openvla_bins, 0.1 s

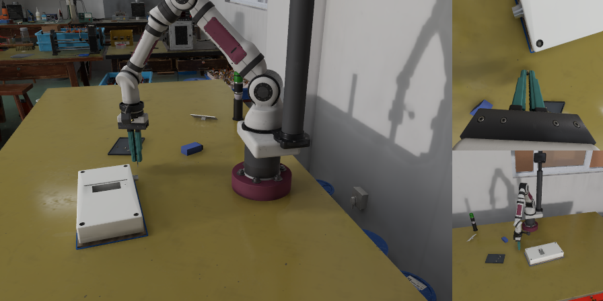R -272 21 1164, -1 91 41, -100 -3 6, 5. Camera 1303, 0 -91 -41

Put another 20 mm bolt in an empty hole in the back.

136 124 114 128 128 128 0
